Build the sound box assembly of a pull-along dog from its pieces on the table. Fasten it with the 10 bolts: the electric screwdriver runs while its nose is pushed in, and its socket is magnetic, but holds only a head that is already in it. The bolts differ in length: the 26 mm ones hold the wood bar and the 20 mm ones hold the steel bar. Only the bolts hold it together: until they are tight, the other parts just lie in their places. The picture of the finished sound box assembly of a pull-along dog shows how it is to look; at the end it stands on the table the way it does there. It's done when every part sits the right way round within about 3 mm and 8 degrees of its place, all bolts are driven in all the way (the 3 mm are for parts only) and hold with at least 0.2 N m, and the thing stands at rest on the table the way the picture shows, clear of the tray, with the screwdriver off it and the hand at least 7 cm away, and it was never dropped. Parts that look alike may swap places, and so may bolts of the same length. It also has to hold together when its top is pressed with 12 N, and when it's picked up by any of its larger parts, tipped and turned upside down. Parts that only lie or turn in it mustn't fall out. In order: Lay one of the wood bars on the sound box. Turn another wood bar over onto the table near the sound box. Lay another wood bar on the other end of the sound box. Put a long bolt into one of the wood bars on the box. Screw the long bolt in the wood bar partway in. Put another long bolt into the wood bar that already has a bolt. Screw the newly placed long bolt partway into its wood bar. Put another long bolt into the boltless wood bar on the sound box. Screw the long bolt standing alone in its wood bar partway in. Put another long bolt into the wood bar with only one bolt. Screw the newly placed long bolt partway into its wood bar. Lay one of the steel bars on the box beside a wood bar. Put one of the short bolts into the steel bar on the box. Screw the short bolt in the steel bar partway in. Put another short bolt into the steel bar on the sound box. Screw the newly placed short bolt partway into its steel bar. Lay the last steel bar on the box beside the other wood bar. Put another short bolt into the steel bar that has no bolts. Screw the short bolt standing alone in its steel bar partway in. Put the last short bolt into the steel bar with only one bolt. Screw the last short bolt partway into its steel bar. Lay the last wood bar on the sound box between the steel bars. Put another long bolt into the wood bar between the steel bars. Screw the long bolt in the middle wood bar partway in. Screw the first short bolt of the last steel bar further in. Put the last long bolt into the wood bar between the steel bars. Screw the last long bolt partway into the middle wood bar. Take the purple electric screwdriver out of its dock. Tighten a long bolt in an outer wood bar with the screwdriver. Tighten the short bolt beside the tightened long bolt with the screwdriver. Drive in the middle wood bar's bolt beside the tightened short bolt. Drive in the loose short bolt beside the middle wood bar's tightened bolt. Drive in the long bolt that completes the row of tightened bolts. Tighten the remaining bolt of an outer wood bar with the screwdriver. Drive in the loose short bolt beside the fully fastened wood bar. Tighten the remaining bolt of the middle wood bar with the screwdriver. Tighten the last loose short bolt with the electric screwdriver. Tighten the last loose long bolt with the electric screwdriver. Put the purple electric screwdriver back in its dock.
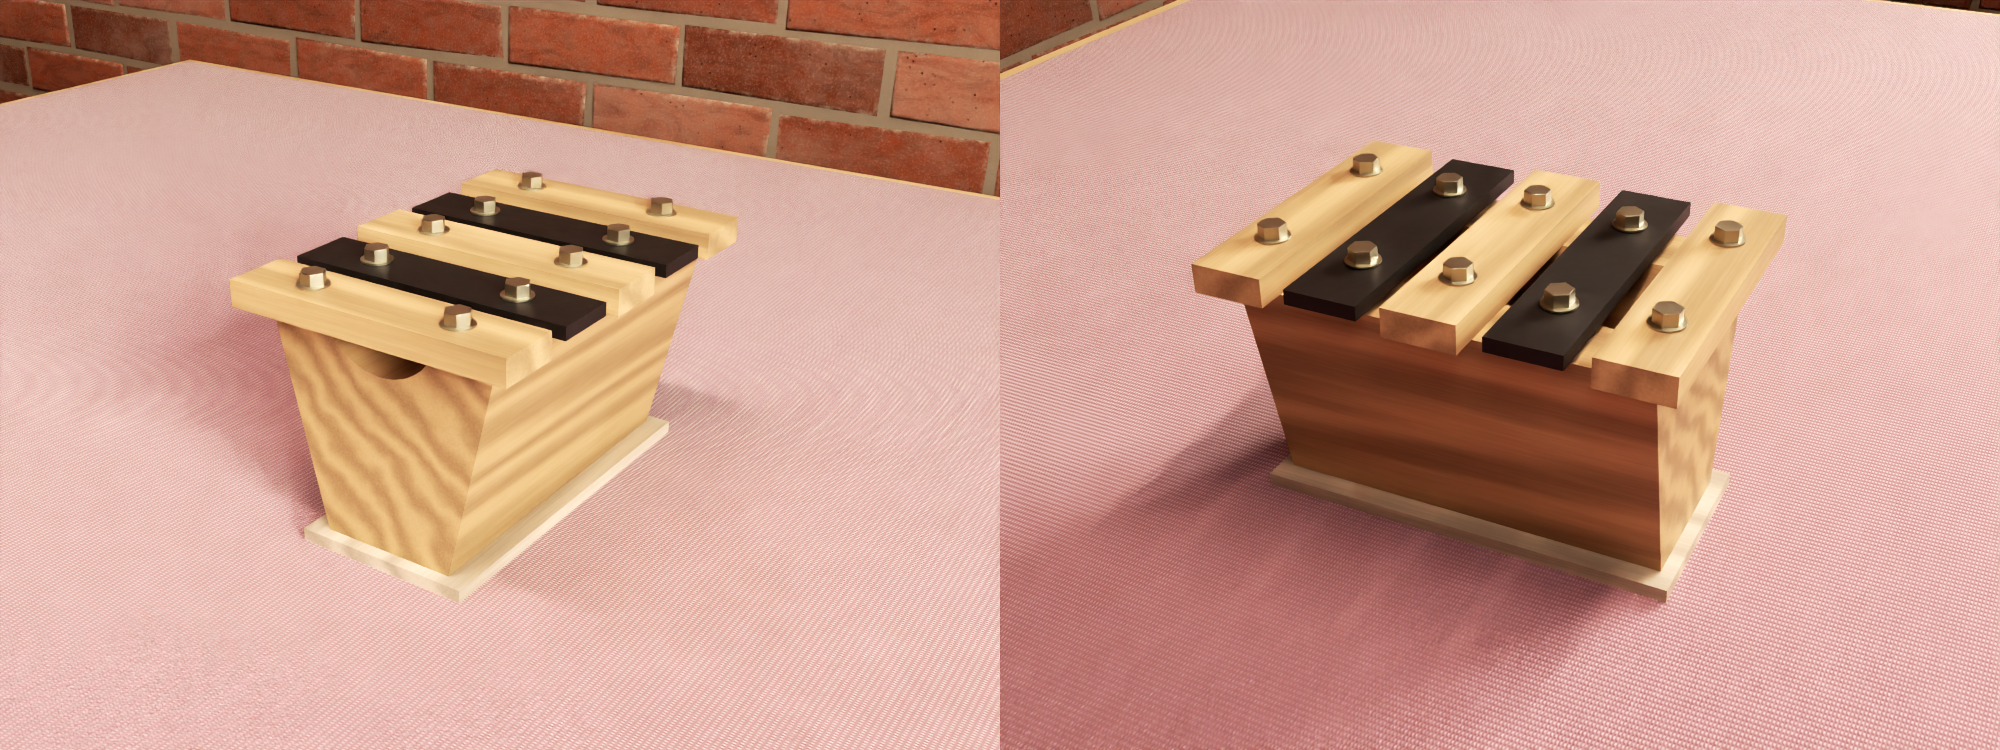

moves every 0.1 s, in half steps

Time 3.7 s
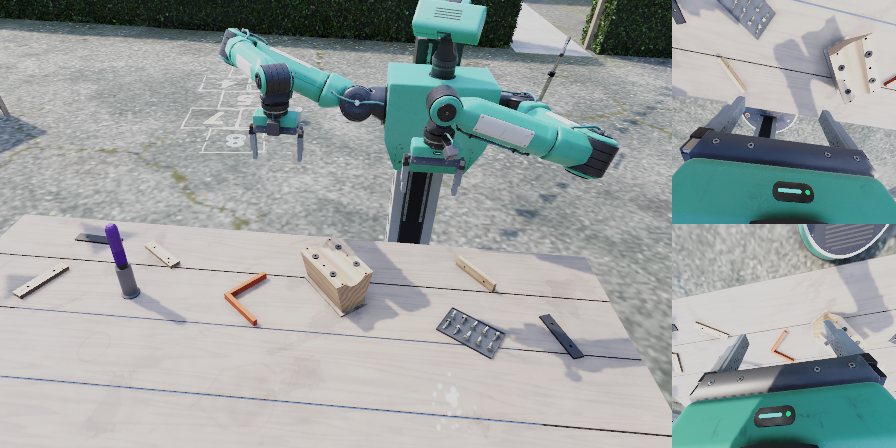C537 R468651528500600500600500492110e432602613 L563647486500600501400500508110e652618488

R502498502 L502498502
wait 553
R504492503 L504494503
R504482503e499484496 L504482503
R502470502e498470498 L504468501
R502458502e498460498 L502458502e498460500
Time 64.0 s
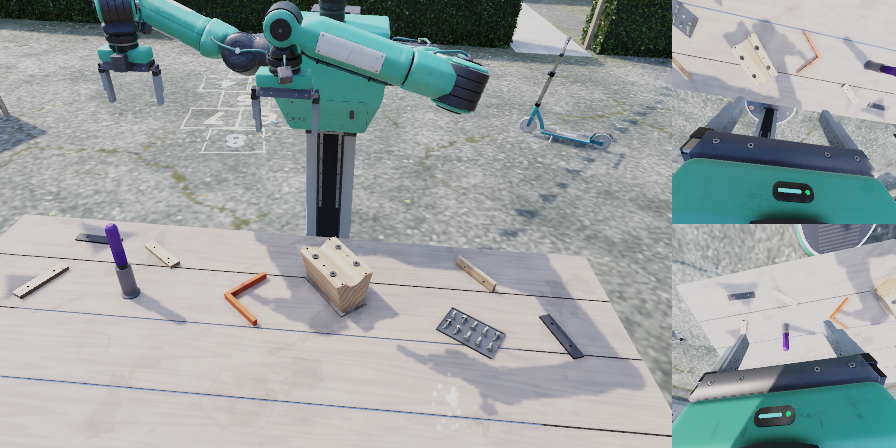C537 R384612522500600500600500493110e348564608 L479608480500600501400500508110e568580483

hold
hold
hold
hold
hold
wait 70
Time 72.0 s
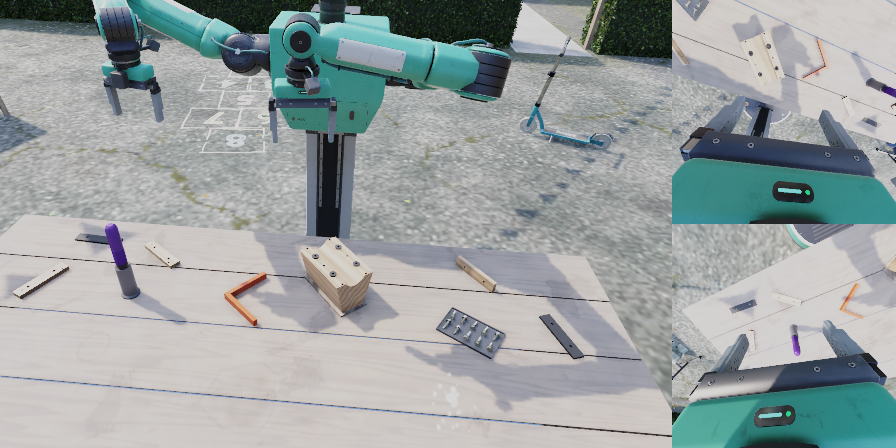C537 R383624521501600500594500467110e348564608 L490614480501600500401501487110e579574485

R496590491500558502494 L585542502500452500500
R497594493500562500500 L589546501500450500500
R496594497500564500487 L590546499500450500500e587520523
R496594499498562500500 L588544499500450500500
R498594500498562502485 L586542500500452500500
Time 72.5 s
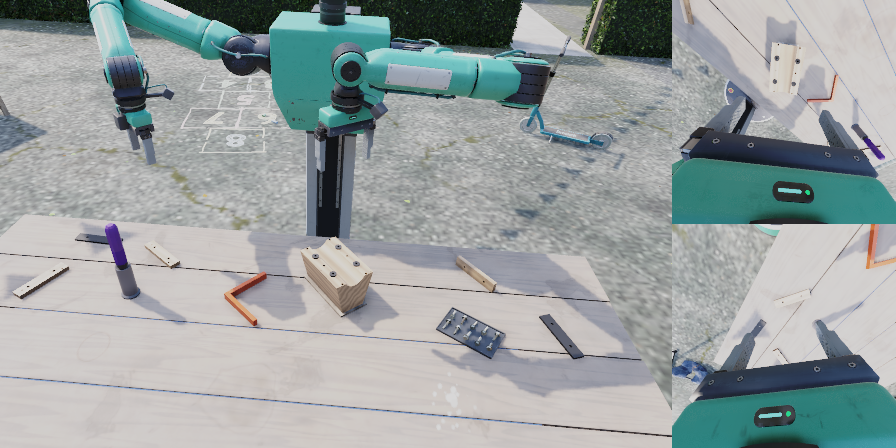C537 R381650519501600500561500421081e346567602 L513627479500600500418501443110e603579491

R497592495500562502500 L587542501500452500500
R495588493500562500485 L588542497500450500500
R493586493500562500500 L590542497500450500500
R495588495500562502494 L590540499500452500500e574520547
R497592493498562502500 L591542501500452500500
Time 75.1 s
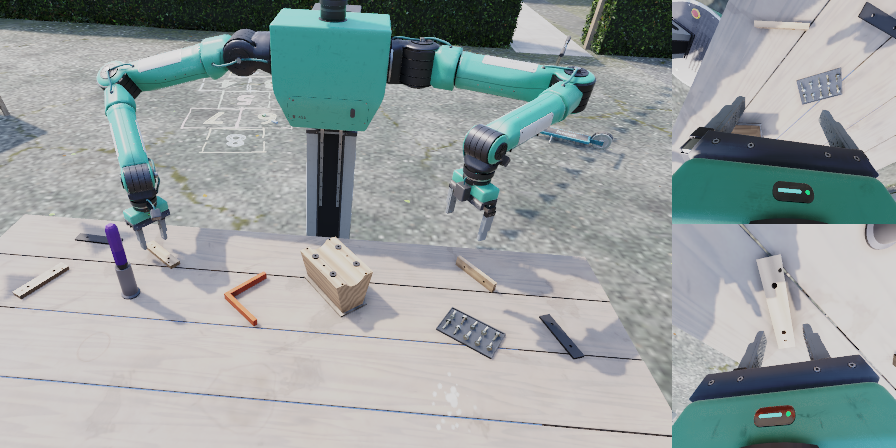C537 R377716514500600500434501425054e343625593 L587664476500600501544501410110e655599539

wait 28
R502500502500500500493
R501506504
R501514506500500502500
R501518506
R503518507
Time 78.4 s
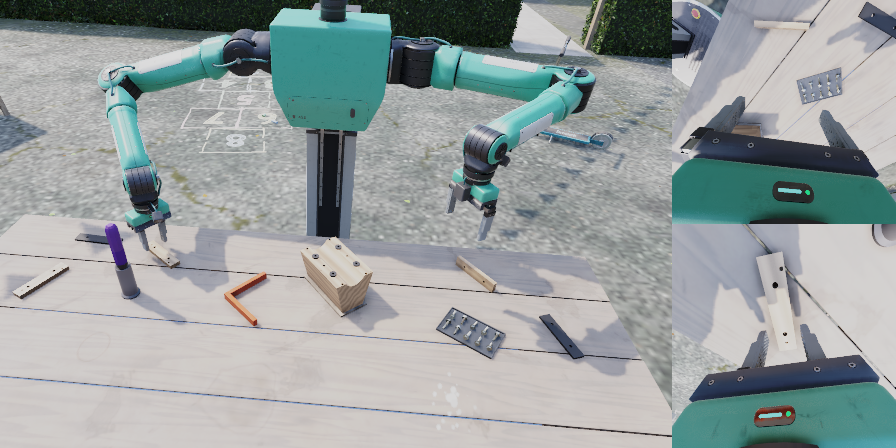C537 R377719515500600500434500425047e344627594 L587664476500600501544501410110e655599539

R501514504
R498512502
R498514500
R500514500
R502508500
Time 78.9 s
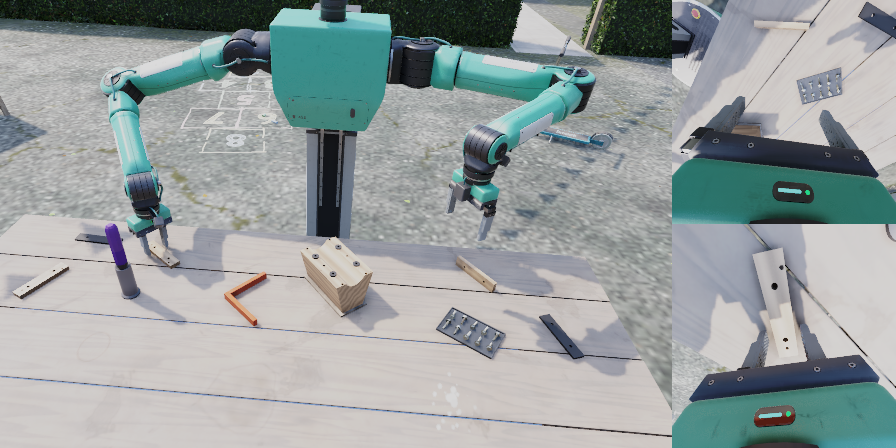C537 R377724515500600500434500425047e345630594 L587664476500600501544501410110e655599539

hold
hold
hold
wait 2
R500500502500500500460
R500500502500500500460
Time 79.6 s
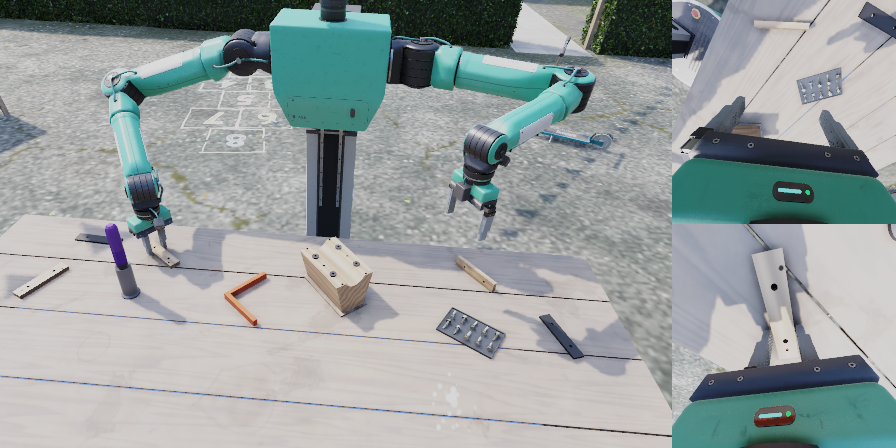C537 R377724515500600500434500425030e345631594 L587664476500600501544501410110e655599539

R502498502498500500465
R502498502
R500498502500500500500
hold
hold
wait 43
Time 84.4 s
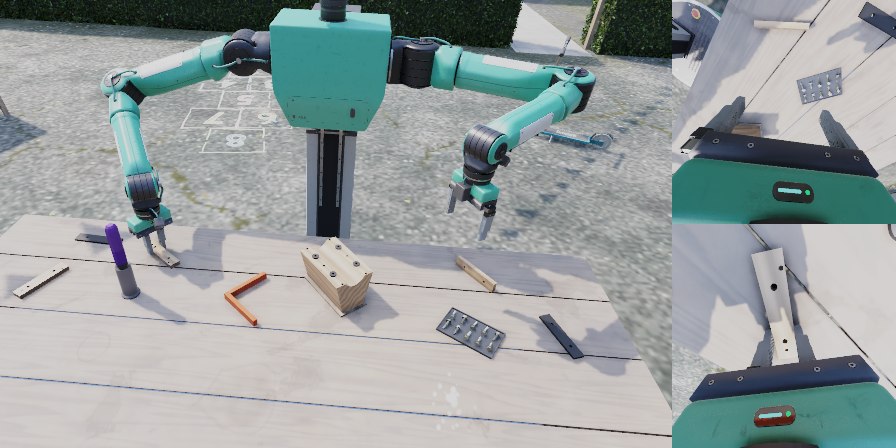C537 R377724515500600500434500425030e345631594 L587664476500600501544501410110e655599539

R502490500498502498500 L490498500502500502500
R504476501497502495500 L472498499504500509500
R515458497496504491500 L449496498507498516500
R530442492493508482500 L427492496512498523500
R552440484489514473500 L409490495517498528500
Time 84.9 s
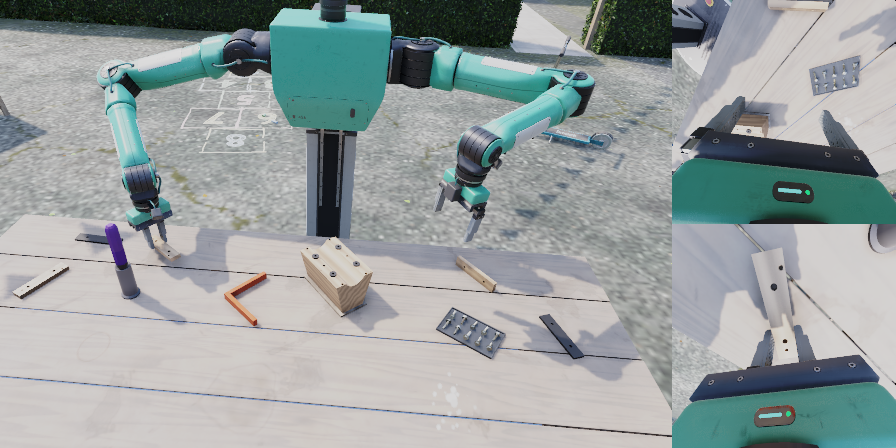C537 R380716514507600496431502428030e343623594 L576664476489599507544511411110e652600533

R574446476486516465500 L401488493518498532490
R587450470485518460500 L393484494518498534500e464508444
R594450467486518459500 L392484491518498534476
R594448467486518457500 L392482491518496534500
R591446471486516457500 L394482492520496534483
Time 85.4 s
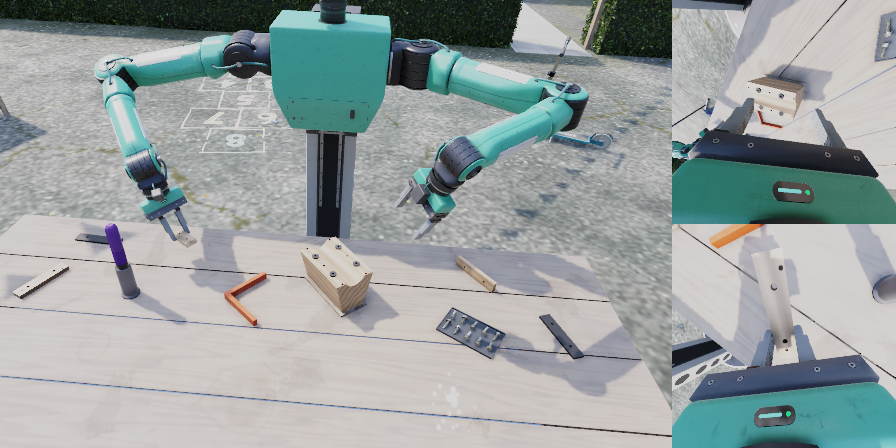C537 R403702506539590481424520438030e342621595 L547660473460589523538539416085e643604518

R587448470488516455500 L394482490520498534500
R586446466489516453500 L392480489520498534483
R586446466489516451500 L394480492520498534500e446534453
R586446468491514451500e531580510 L398480493520498534500
R585446472491512451500 L401482493518498534500
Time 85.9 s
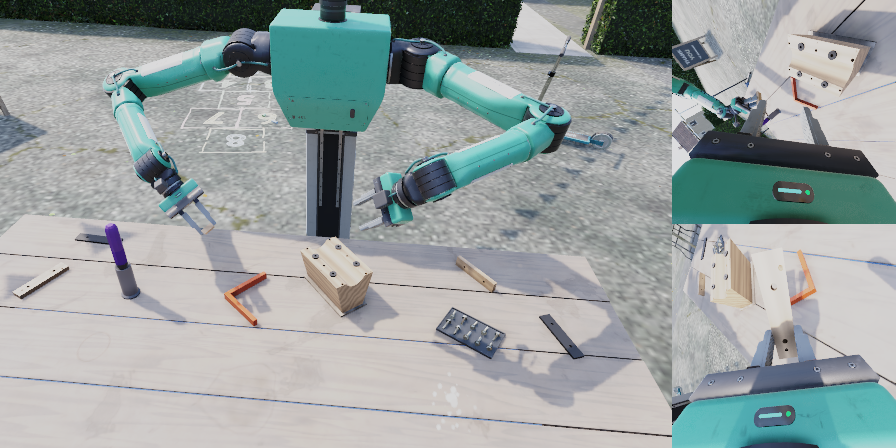C537 R426688496569564465430546446030e346634597 L518655470435566538523564427050e629612505

R588444474491512449500 L403484496520498532500
R588440474493510450500 L403482494520498532500
R587438472495508450500 L400482489520496534500
R585442470495508450500 L406484490518496532500
R583446471493506450500 L418486494515498525500
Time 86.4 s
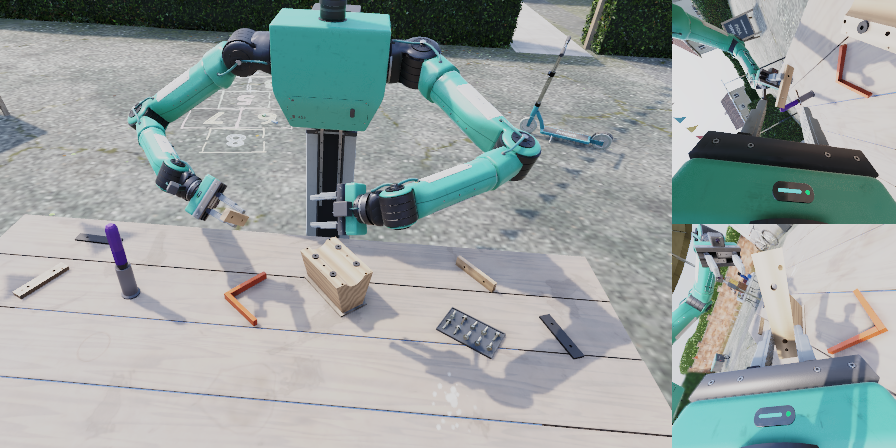C537 R449673488586525456453572449030e360659596 L492651467419536546502581441050e612627497

R583446473494506448500 L432492505511500516500
R576444474495504450500 L446500516504500509500
R570448477497502455500 L459504521501498504500
R561456479497502461500 L470506521e483504495
R548464483498502469500 L481504515
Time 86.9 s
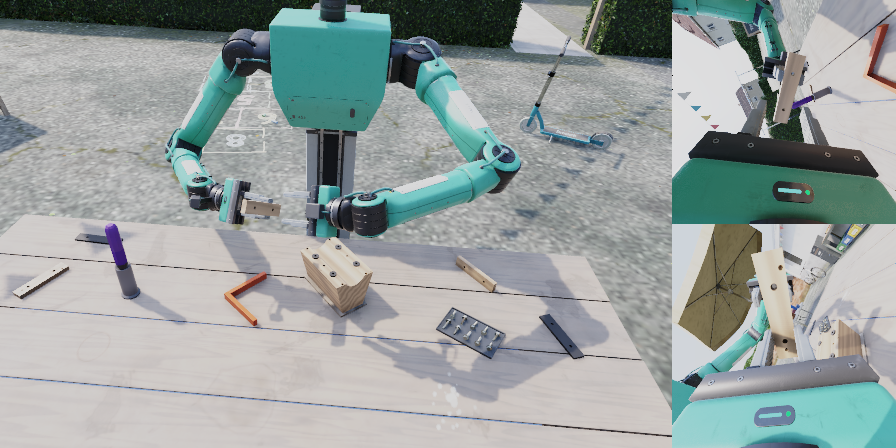C537 R469660481587484453486584447030e386683592 L477651470416526547496584446050e602633494

R535474488498500479500 L493500507
R522484494498500487500
hold
hold
R500498502
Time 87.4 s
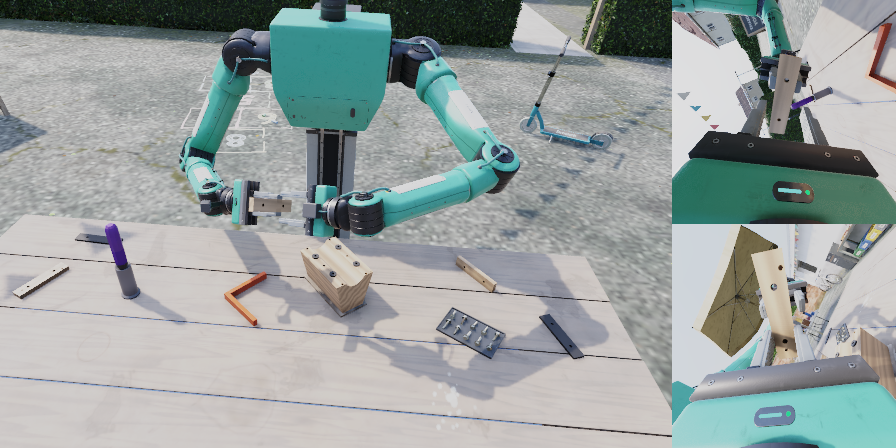C537 R474656479584474453495584446030e394687590 L476651470416526547496584446050e601633494

hold
hold
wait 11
L495500505500500500495
L484504511
L479504516
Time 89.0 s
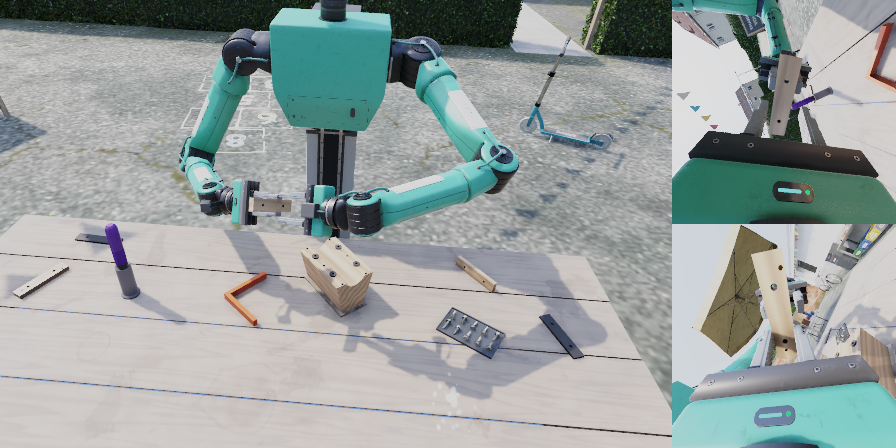C537 R474656479584474453495584446030e394687590 L475652471416526547496584446045e600633494

L481502515500502500497
L486502511
L488502510
L490502510
L490500508
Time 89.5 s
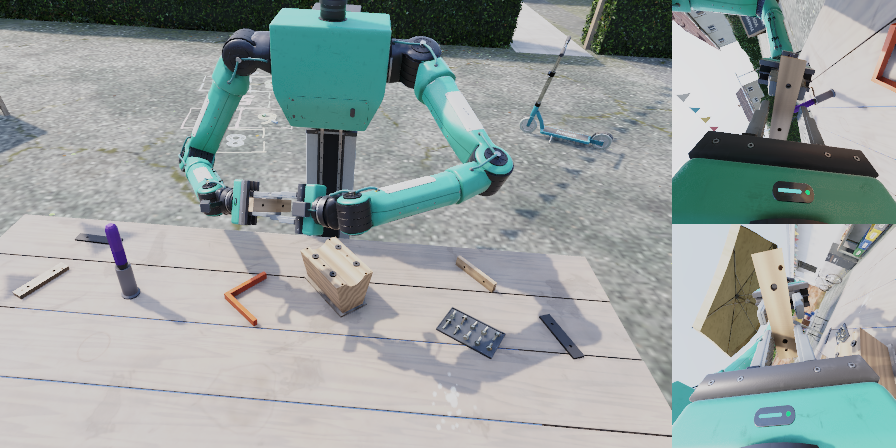C537 R474656479584474453495584446030e394687590 L470653474416526548495584446042e598634493

L493498507
hold
hold
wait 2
L500498502500500500460
L500498502500500500460
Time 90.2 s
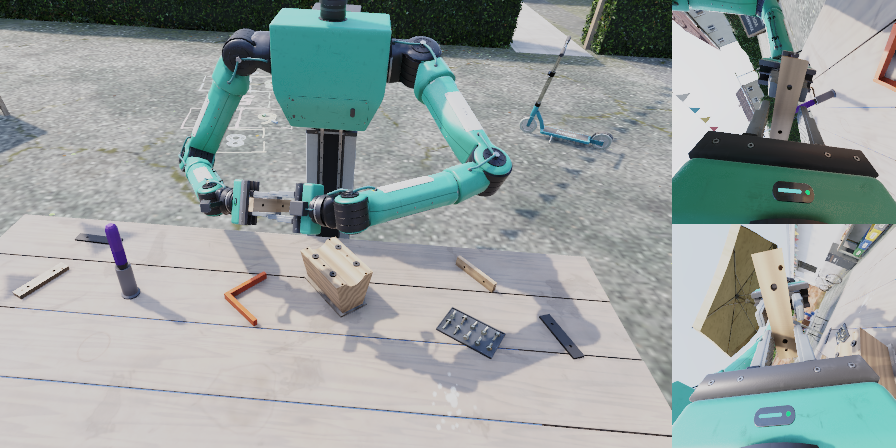C537 R474656479584474453495584446030e394687590 L469653475416526548495584446032e597634493

L502498502500500500467
L502498502
hold
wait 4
R502500502500500500516
hold
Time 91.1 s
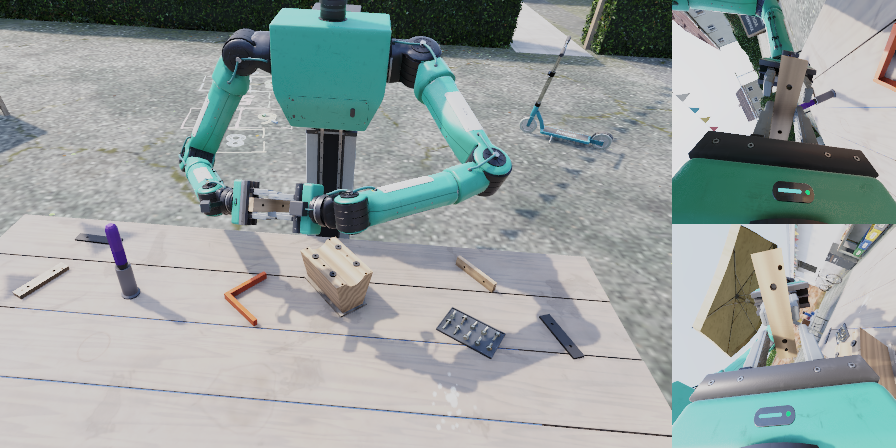C537 R474656479584474453495584446046e394687590 L469653475416526548496584446029e597634493

hold
hold
hold
hold
hold
hold
hold
R500498502
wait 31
R497498504
R493500507 L504498503
R481504513 L504496501
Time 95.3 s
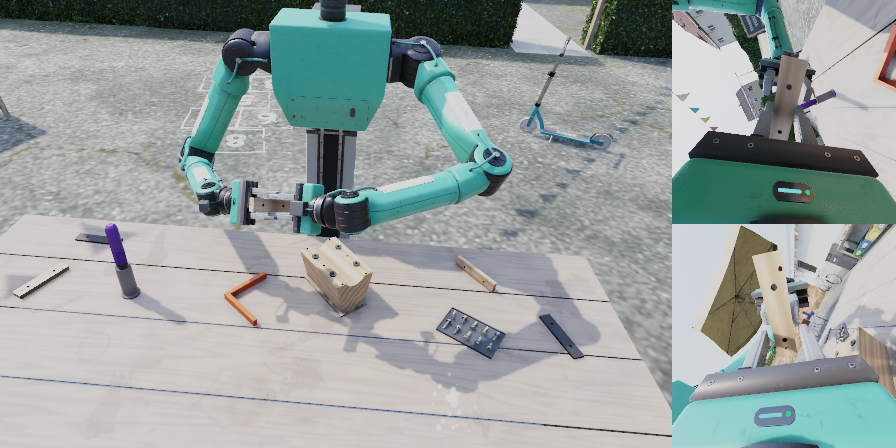C537 R472656479584474453495584446046e393687591 L469653475416526548496584446029e597634493

R472508519 L506496499
R463512525 L509502504497500495500
R454512528 L514514513492498486500
R458508527500500508500 L520530522487498473500
R473504521500500520500 L527544528479500461500
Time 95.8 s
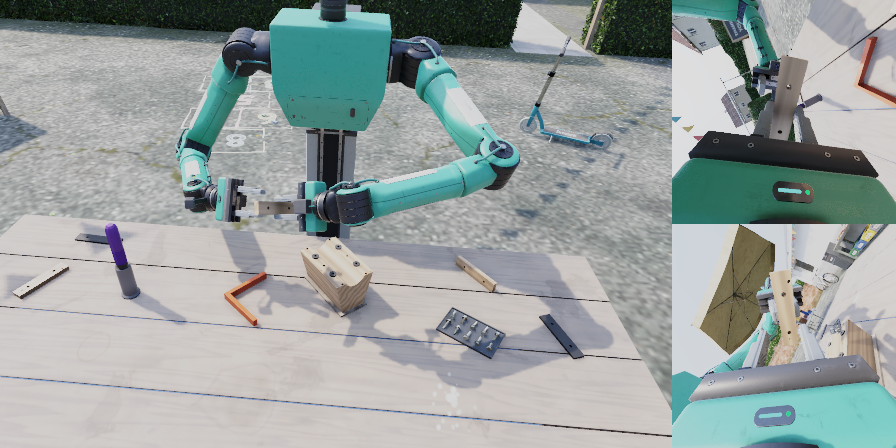C537 R462659486585478452491584446046e389684600 L473658477421541545508580440029e600629492

R474504519499498535500 L534554533475500450500
R463506523501498547500e391420493 L544558537471498441500
R451508533500496561500 L551560540467498437500e485376475
R445510540501494569500 L555560543467498437500
R443510544502490574500 L555558543467498437500
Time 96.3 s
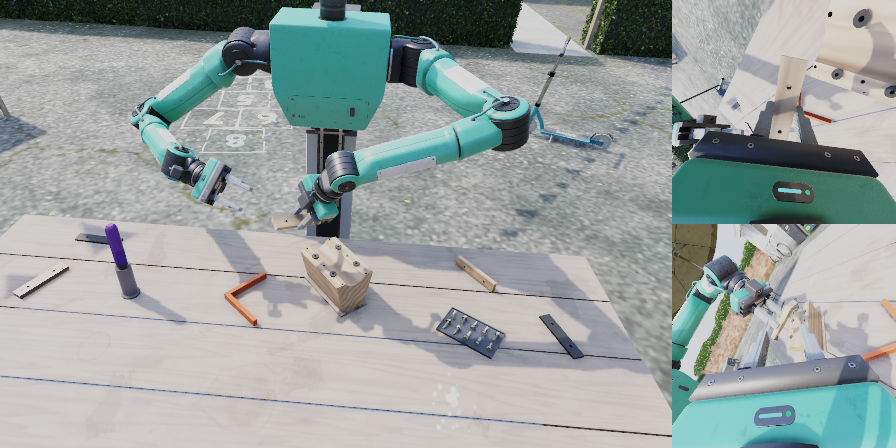C537 R450662493586525456452569446046e359657599 L485674488456586525544545422029e599601487

R442512546504488576500 L553560541467498439500
R440512548504484574500 L549552532470498445500
R438510549506478573500 L544542527475498452500
R434510548509476571500 L531532520480498466500e424468492
R430510546513472572500 L519528516488498477500
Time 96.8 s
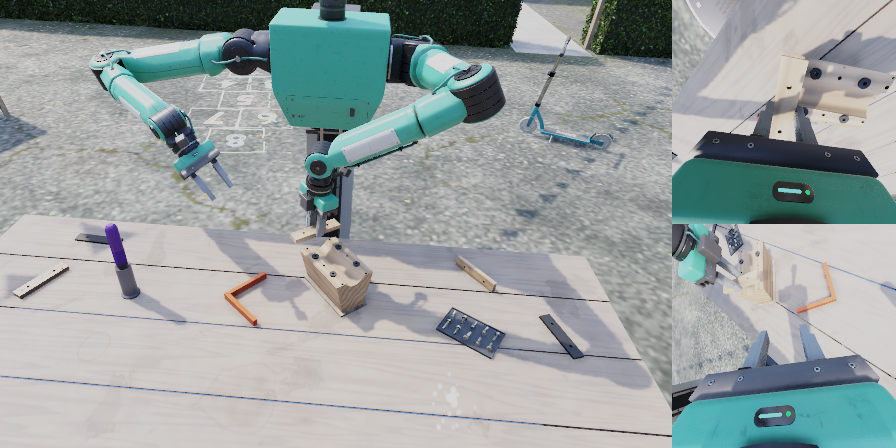C537 R432665506557577472429529436046e341616592 L496687495496600502556504418029e578584483

R430508546515470570500 L510526510494498489500
R430502548518468567500 L503526505497500495500
R436500547519470561500 L501526504498500498500
R443498540518472552500 L501526504
R457498531516478542500 L501518504
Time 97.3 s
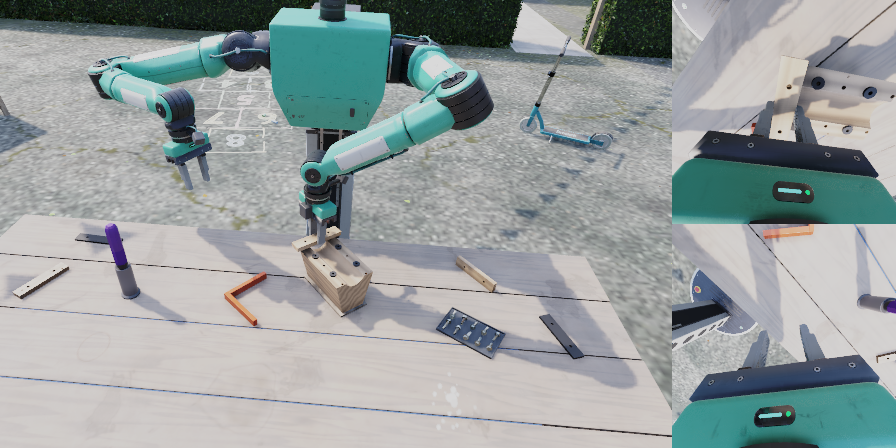C537 R414666517510599495439502421046e342620585 L496694495501600500557500418029e572587481

R473496523513484529500
R487498516507490516500
R498498508503494507500 L504498503
hold
hold
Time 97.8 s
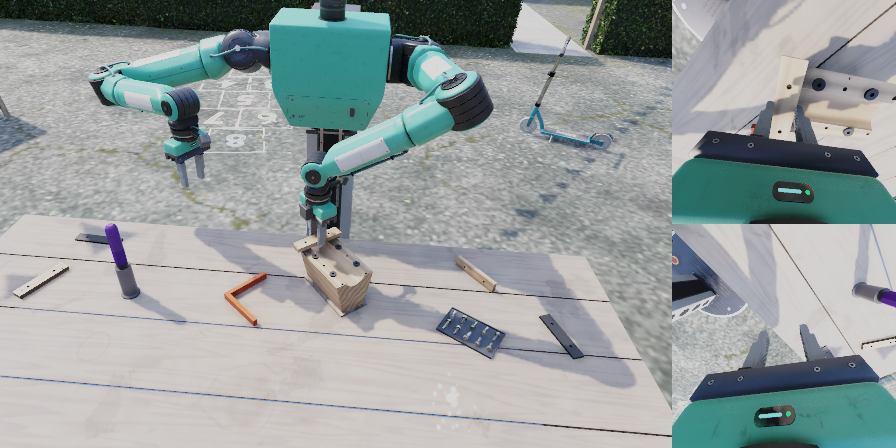C537 R411666519500600499444499417046e343623581 L496694496501600500557500418029e572588481

hold
hold
R502498502
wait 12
L502502502
L504506501
L504508501
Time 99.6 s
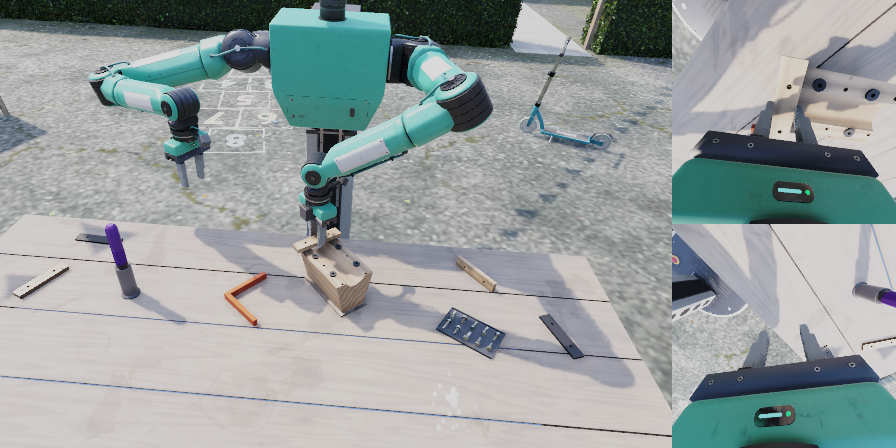C537 R411666519500600500444500417046e343623581 L497695496501600500557500418029e572588481

L504508501
L502506502
L502504502
L502504502
hold
hold
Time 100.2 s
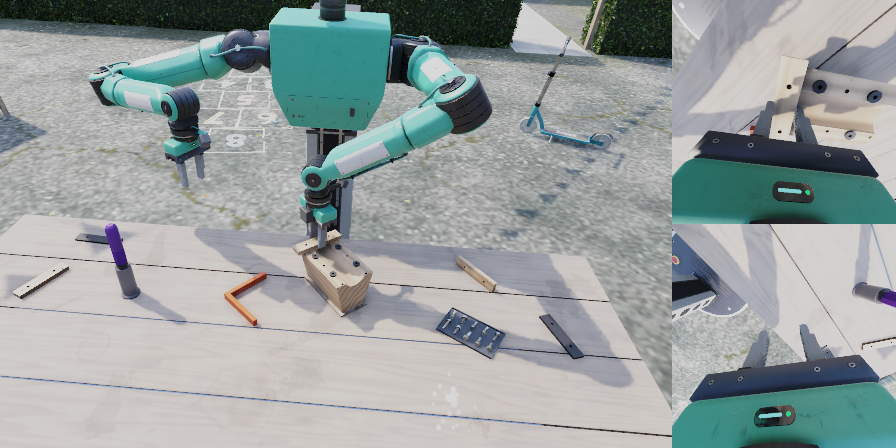C537 R411666519500600500444500417046e343623581 L497697496501600500557499418029e572589481

hold
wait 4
Le536562501
hold
hold
hold
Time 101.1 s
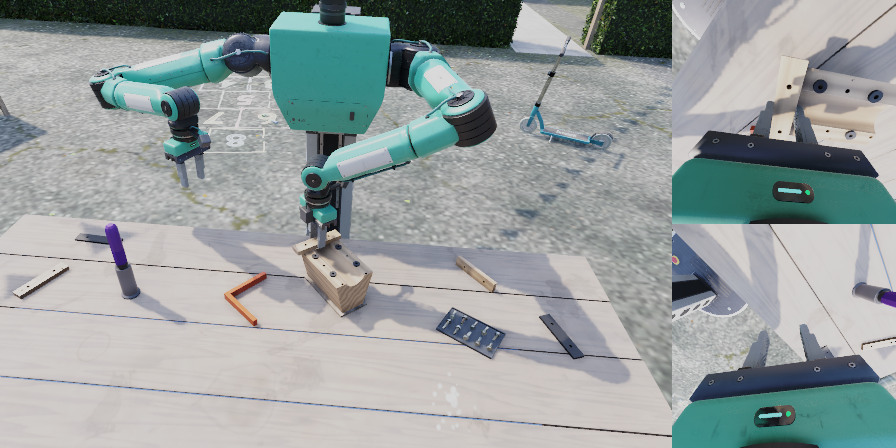C537 R411665519500600499444500417046e343625581 L496697496500600500557500418029e576596481

hold
hold
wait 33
L506502503
L507502503502496500500
L509502504502498500500
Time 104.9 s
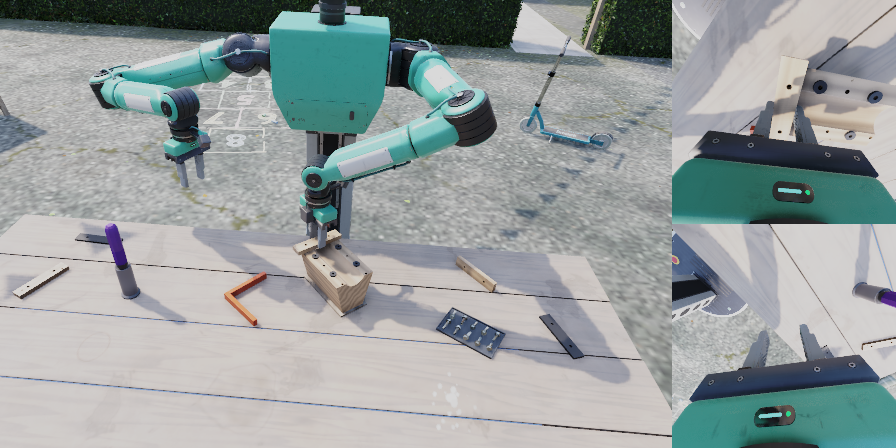C537 R411666519500600500444500417046e343625581 L497697496500600500558500418029e577597481

L509504504500504500500
hold
L504500503500498500500
hold
L504500503500504500500
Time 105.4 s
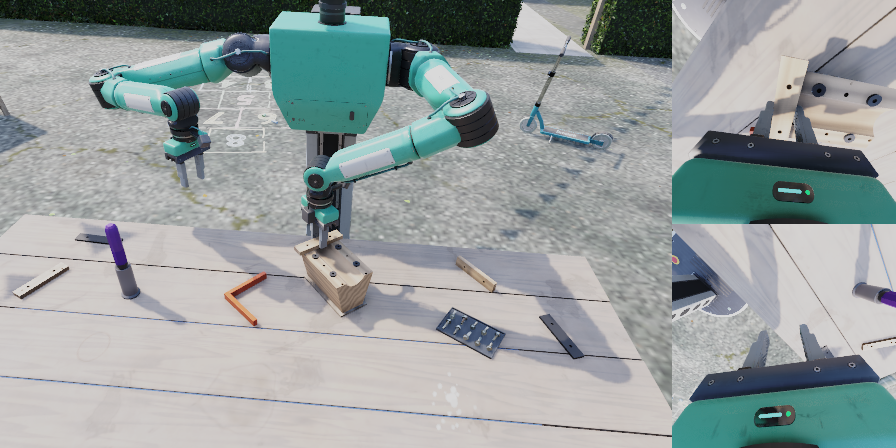C537 R411666519500600500444500417046e343625581 L498697496500600500557500418029e577597481

L504502503
L504502503500496500500
hold
L506504503500502500500
L506504503500504500500
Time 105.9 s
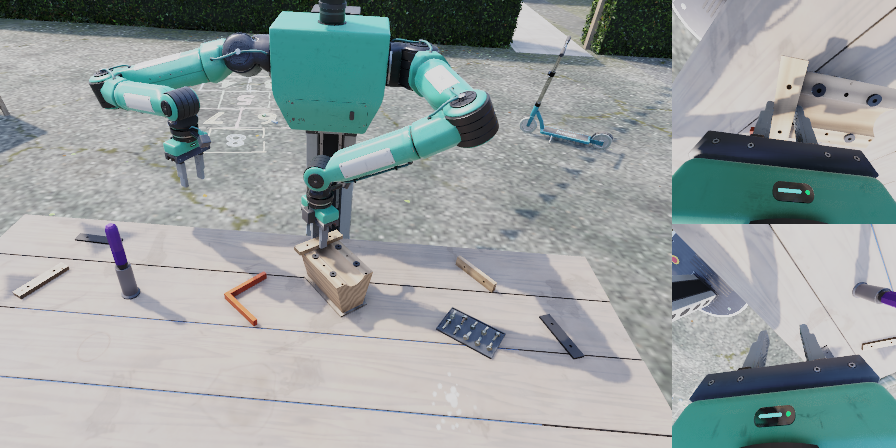C537 R411666519500600500444500417046e343625581 L498697496500600500557500418029e578597481

L504502503500498500500
hold
L504504503
L504504503500500498500
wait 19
L504502503
L504498503
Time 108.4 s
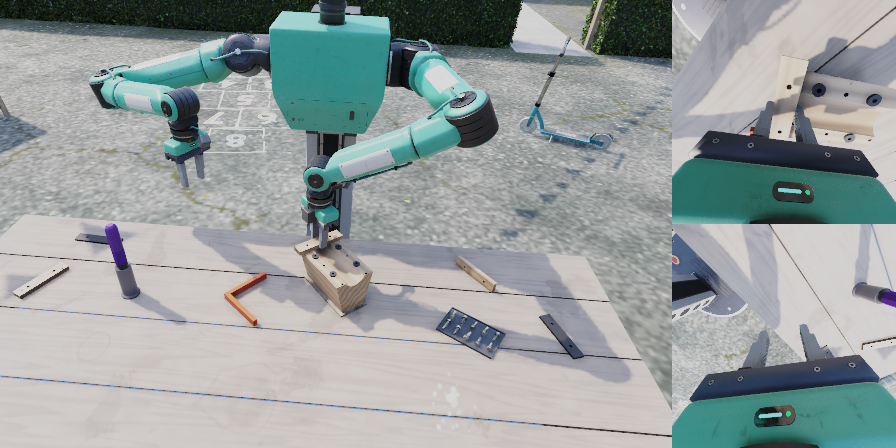C537 R411666519500600500444500417046e343625581 L498697496500600500557500418029e578597481

hold
L504498503500500500516
hold
hold
L502498500
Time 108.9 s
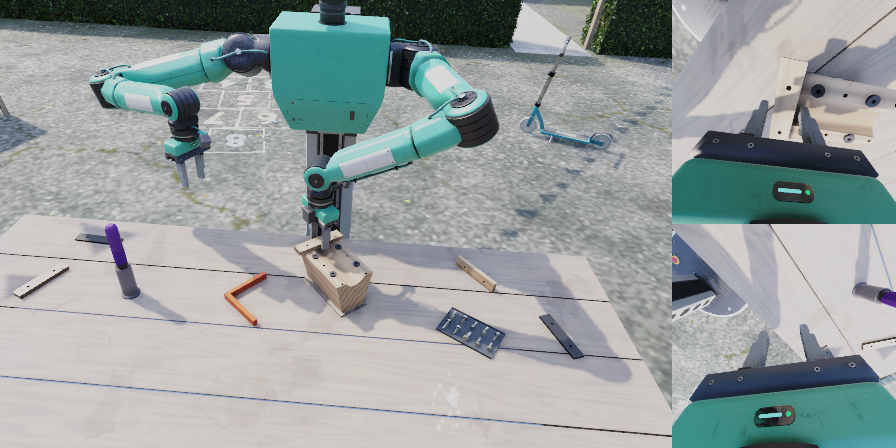C537 R411666519500600500444500417046e343625581 L498697496500600501557500418045e578597481

hold
hold
hold
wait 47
R494502499500504500500 L502496502
R481508494500510500500 L502492502
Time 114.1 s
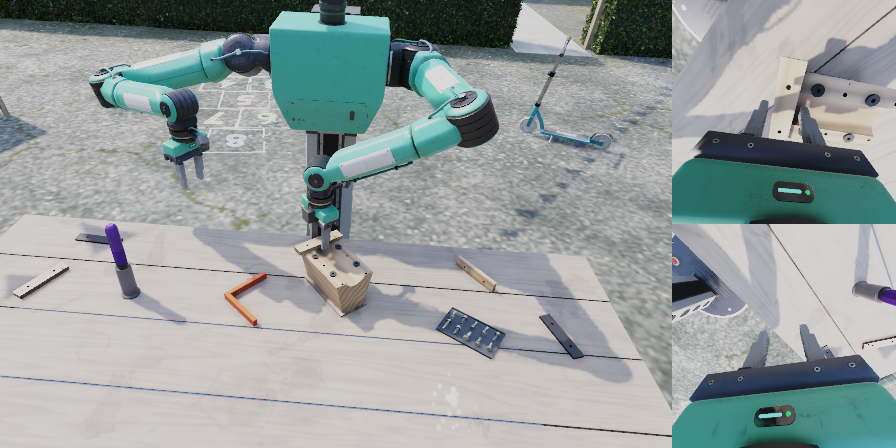C537 R410666518500600500442500418046e343625581 L498697496501600501557500418045e578597481

R464514487500516500500 L502482502
R447520482500524500500 L501470504500502500500
R431526479500530500500 L512458500
R423532477500534500500 L532450494500502500500
R420536472500536502500 L559452489500502500500
